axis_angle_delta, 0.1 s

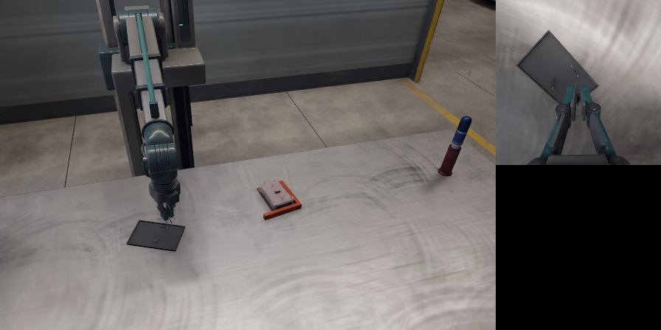R 738 -6 81, -16 -5 -99, -43 90 3, 6. Base. Camera 1572 5 888, -76 21 -62, 26 97 1

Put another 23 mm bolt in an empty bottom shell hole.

position: -0.2 2.1 0.2; rotation: -0.04 0.19 -0.98 11.7; gripper: 0.0
base: 0.0 0.0 0.0
